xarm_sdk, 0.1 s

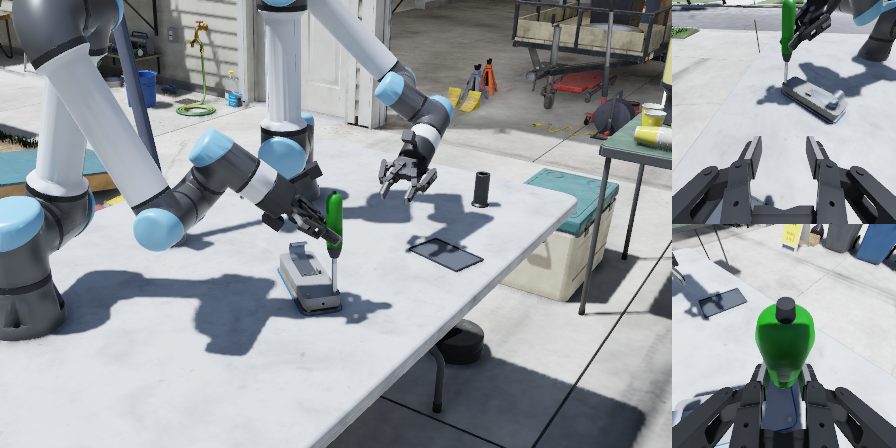R 494 -36 167, 60 52 -61, 66 -75 2, 31. L 472 270 151, 12 -87 -47, -99 -13 0, 50. Camera 1243 -1134 758, -51 76 -40, 83 56 2
right.set_servo_cartesian([493.7, -36.0, 167.2, 178.3, -52.3, 42.9])
right.set_gripper_position(311)
left.set_servo_cartesian([472.4, 269.7, 150.6, 179.8, -61.7, -82.1])
left.set_gripper_position(498)

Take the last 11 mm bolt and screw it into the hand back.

right.set_servo_cartesian([494.7, -37.5, 166.3, 179.0, -52.1, 42.4])
right.set_gripper_position(216)
left.set_servo_cartesian([472.3, 269.6, 150.6, 179.8, -61.7, -82.1])
left.set_gripper_position(503)
